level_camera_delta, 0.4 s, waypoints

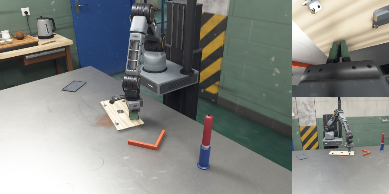R -73 691 1101, 0 100 0, -25 0 97, 10. Base. Camera 1477, -1 47 88, 100 2 0

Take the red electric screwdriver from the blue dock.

R500486501500500500501 B500500500
